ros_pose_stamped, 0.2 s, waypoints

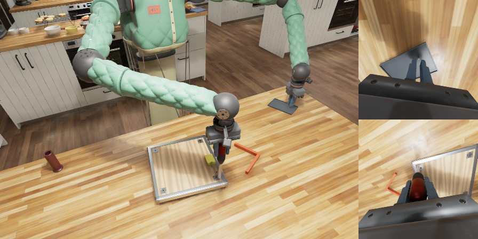R 917 -48 203, 0 0 -100, -17 -98 0, 32. L 624 596 31, 0 0 -100, 96 -26 0, 10. Base. Camera 1390 -357 821, -74 24 -63, 36 93 -7
right_pose: {position: {x: 0.9174, y: -0.0478, z: 0.2034}, orientation: {x: -0.996, y: 0.087, z: 0.000, w: 0.002}}
right_gripper: {position: 0.0321}
left_pose: {position: {x: 0.6244, y: 0.5962, z: 0.0313}, orientation: {x: -0.795, y: -0.607, z: 0.001, w: 0.000}}
left_gripper: {position: 0.0103}
base: {forward: 0.0000, left: 0.0000, turn_left: 0.000}

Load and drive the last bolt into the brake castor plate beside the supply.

right_pose: {position: {x: 0.9173, y: -0.0478, z: 0.2043}, orientation: {x: -0.996, y: 0.087, z: 0.000, w: 0.002}}
right_gripper: {position: 0.0003}
left_pose: {position: {x: 0.6287, y: 0.6018, z: 0.0434}, orientation: {x: -0.861, y: -0.509, z: 0.002, w: 0.000}}
